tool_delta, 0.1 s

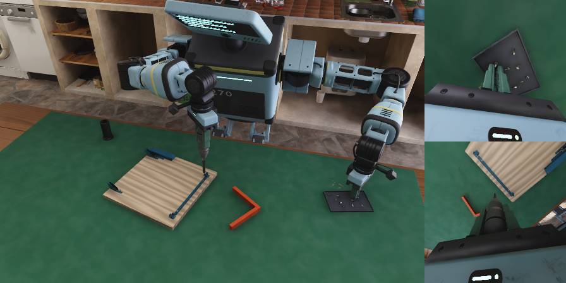R -39 637 844, -1 100 0, -49 0 87, 35. L 497 874 832, 0 100 0, -70 0 -71, 6. Base. Camera 889, -1 60 80, 100 1 0

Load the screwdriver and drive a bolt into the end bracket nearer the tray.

R500501499500500500490 L500500500500501500494
